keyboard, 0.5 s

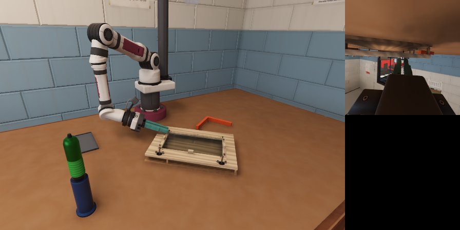R -24 376 699, 95 32 2, -1 -3 100, 6. Camera 426, 1 40 91, 100 -2 0

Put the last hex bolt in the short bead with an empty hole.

> f5 x6
